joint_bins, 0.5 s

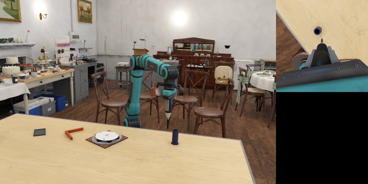R joints -11 7 88 0 85 141, 721 126 236, 0 1 -100, 77 -64 0, 38. Base. Camera 2100 -322 671, -96 17 -23, 18 98 2

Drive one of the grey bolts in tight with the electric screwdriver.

162 111 153 128 121 94 64 128 128 128
